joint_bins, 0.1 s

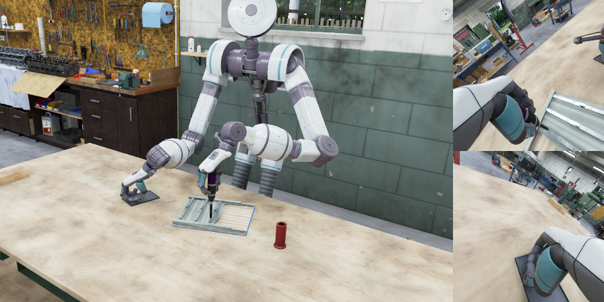R joints 41 4 -20 82 -24 -96 76, 754 -189 761, 0 0 -100, 46 -89 0, 0, tips 24 51 132, 28 67 135, 9 54 90. L joints 47 39 -33 107 35 -79 26, 711 212 923, -4 2 -100, -98 20 4, 23, tips 20 -30 153, 36 -71 154, 13 -77 154. Torso joints 526. Base. Camera 1921 1086 1608, -79 -52 -33, -56 83 3

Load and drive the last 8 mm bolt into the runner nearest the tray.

128 128 128 128 128 128 128 1 128 128 128 128 128 128 128 128 127 128 128 128 128 128 128 128 17 128 128 128 128 128 128 128 128 128 128 128 128 128
